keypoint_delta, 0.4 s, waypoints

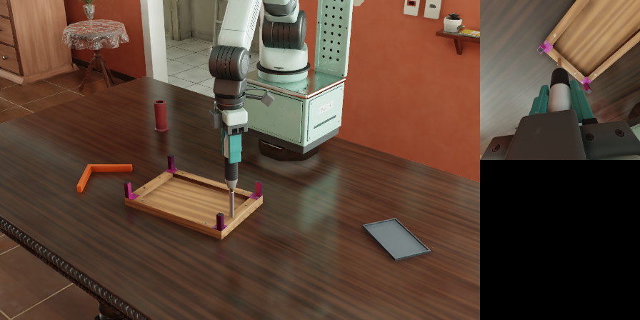R -23 612 1230, 1 100 0, -35 0 94, 32. Camera 815, 0 46 89, 100 0 0

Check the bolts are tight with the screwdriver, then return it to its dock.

R500504500488500530511500469
